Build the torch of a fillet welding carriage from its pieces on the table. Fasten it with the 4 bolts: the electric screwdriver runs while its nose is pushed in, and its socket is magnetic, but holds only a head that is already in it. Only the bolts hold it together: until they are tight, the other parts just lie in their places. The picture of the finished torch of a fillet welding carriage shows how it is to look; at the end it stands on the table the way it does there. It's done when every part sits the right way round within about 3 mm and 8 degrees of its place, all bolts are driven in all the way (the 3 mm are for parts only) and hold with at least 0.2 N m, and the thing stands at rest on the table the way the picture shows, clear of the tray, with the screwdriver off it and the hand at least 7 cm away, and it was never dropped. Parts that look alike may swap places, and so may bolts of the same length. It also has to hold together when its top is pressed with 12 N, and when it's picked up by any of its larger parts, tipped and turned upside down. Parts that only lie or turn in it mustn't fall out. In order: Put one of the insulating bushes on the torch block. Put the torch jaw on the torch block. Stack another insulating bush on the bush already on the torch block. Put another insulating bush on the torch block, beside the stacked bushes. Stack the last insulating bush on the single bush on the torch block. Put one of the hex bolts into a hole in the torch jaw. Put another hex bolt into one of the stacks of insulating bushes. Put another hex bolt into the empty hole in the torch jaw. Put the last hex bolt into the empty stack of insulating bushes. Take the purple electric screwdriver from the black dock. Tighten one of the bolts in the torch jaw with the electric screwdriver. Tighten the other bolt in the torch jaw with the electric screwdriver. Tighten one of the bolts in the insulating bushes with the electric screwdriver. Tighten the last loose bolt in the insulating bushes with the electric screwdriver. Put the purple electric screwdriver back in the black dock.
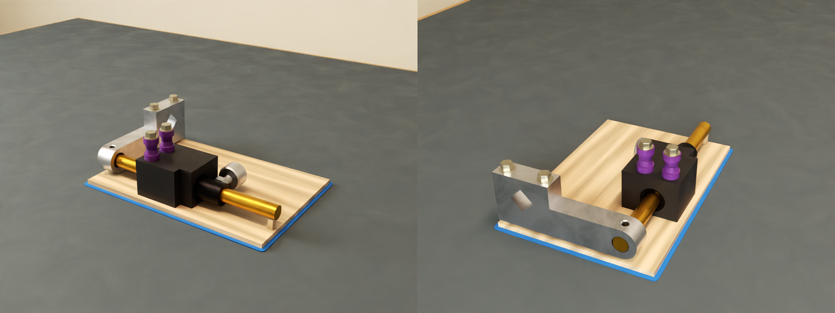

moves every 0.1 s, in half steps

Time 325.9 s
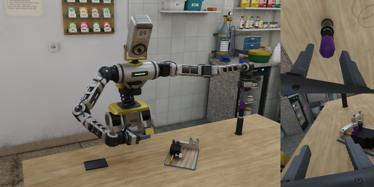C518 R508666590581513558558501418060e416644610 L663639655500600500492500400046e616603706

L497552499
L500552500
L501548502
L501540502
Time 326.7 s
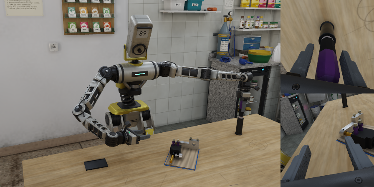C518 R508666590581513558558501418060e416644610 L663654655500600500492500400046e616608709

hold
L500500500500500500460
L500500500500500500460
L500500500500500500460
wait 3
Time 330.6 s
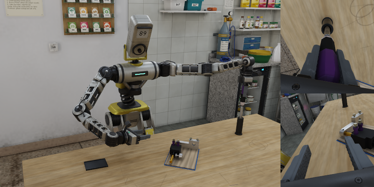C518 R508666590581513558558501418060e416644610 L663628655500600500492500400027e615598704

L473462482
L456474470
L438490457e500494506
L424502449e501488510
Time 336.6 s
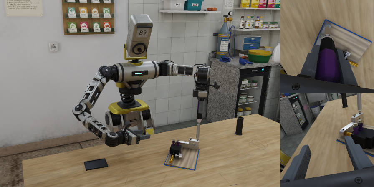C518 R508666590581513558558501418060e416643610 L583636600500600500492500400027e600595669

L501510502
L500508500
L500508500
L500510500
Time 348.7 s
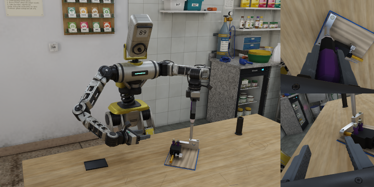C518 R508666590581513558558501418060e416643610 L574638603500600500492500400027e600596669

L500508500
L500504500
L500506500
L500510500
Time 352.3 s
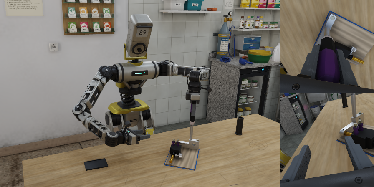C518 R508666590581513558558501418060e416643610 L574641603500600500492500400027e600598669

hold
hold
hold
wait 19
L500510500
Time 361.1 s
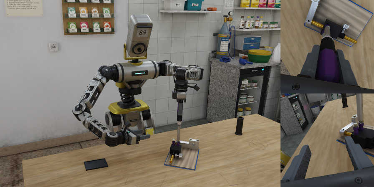C518 R508666590581513558558501418060e416643610 L554636591500600500492500400027e585594654

L500516500
L502516499502500499500
hold
hold
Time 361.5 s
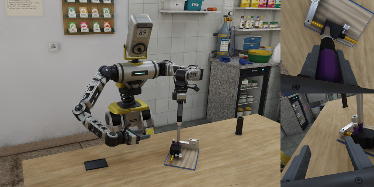C518 R508666590581513558558501418060e416643610 L554637590500600500492500400027e585595654

L500510500
hold
L501510502
L503510501
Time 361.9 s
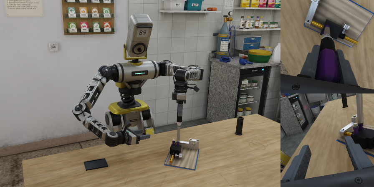C518 R508666590581513558558501418060e416643610 L554637591500600500492500400027e585595654

hold
L502510499
hold
L502510499
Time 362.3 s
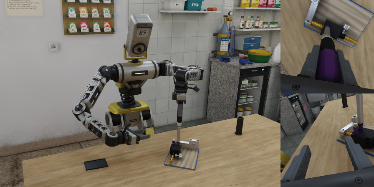C518 R508666590581513558558501418060e416643610 L554637591500600500492500400027e585595654

hold
L502510499
hold
L502510499
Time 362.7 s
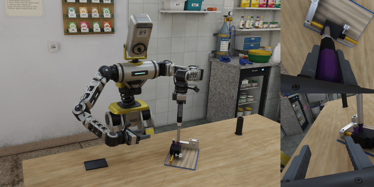C518 R508666590581513558558501418060e416643610 L554638590500600500492500400027e585595654

hold
L502510499
L503512501
hold
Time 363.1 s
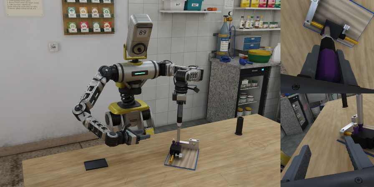C518 R508666590581513558558501418060e416643610 L554638591500600500492500400027e585595654

L500510500
L500510500
hold
L502512499
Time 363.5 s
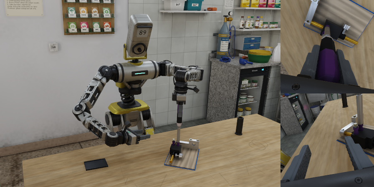C518 R508666590581513558558501418060e416643610 L554638591500600500492500400027e585595654

hold
L502512499
hold
hold
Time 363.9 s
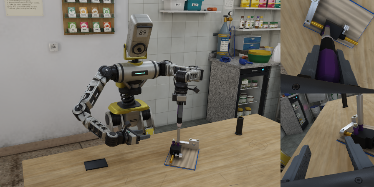C518 R508666590581513558558501418060e416643610 L554639590500600500493500400027e585596654

hold
L502512499
hold
hold
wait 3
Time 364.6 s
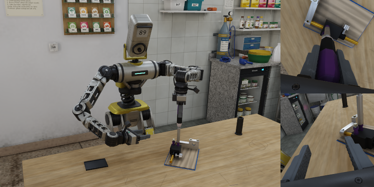C518 R508666590581513558558501418060e416643610 L554639590500600500492500400027e585596654

hold
hold
hold
hold
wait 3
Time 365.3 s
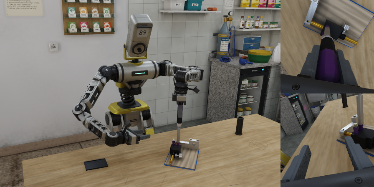C518 R508666590581513558558501418060e416643610 L554639590500600500492500400027e585596654

hold
hold
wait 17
L502510499
L502504499
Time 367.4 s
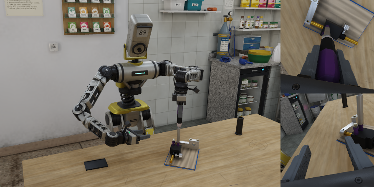C518 R508666590581513558558501418060e416643610 L554639590500600500492500400027e585596654

L502496499
L502484499
L500472500
L491456503
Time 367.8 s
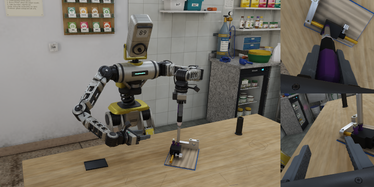C518 R508666590581513558558501418060e416643610 L554636590500600500492500400027e585594654

L481460506
L477476507
L479494507
L481506506
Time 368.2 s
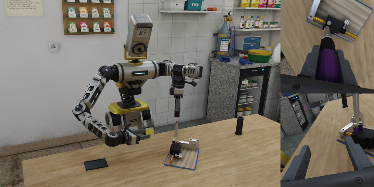C518 R508666590581513558558501418060e416643610 L550630592501600500492500400027e583591653

L487512504
L494512502
L498510501
hold
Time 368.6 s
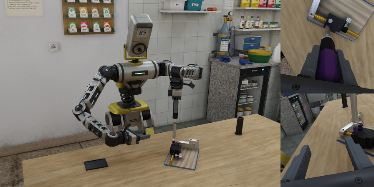C518 R508666590581513558558501418060e416643610 L548633592501600500492500400027e583593653

hold
hold
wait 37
L500500500
L498502501
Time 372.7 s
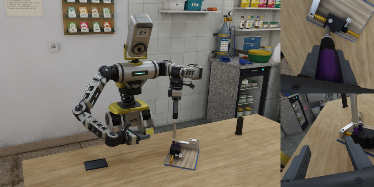C518 R508666590581513558558501418060e416643610 L548633592500600500492500400027e583593653

L498506501
L497508499
L500508500
L500506500
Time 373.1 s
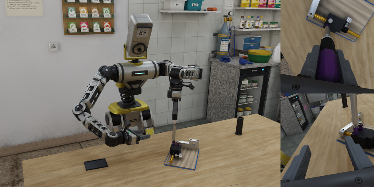C518 R508666590581513558558501418060e416643610 L547635592501600500492500400027e583593653

L501510502
L502512499
L502512499
L502514499
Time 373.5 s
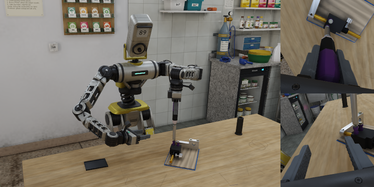C518 R508666590581513558558501418060e416643610 L548635592501600500492500400027e583594653

L500516500
L498516501
L498516501
hold
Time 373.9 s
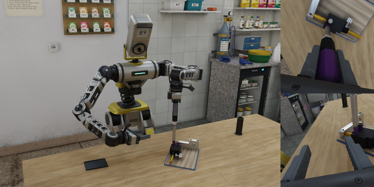C518 R508666590581513558558501418060e416643610 L547637592500600500492500400027e584595653

L500510500
hold
hold
L502510499
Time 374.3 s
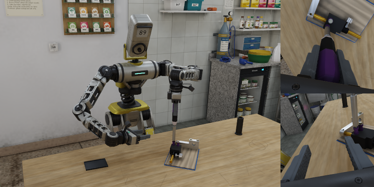C518 R508666590581513558558501418060e416643610 L547637592500600500492500400027e584595653

hold
L502512499
hold
hold
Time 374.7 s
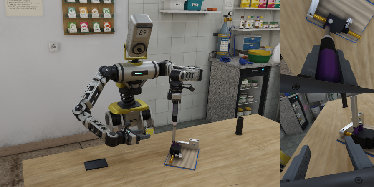C518 R508666590581513558558501418060e416643610 L547638592500600500492500400027e584595653

L502510499
hold
L502512499
hold
